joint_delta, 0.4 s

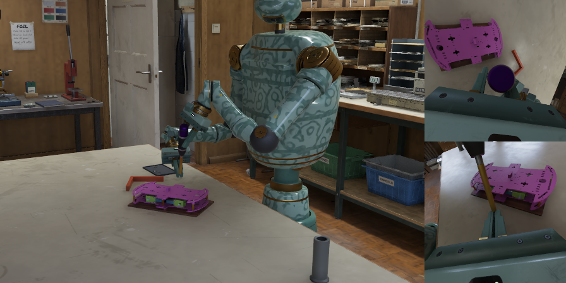R joints 0 13 1 100 98 -92 130, 395 -140 66, 24 83 -51, 96 -27 0, 3. L joints 49 5 -65 112 66 -124 135, 418 -67 208, 44 -25 -86, 20 -91 37, 32. Torso joints 365. Base. Camera 1194 1558 626, -47 -85 -23, -88 48 1

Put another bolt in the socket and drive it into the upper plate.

R500500500501506500499497 L497500497497492510495468 B500500500
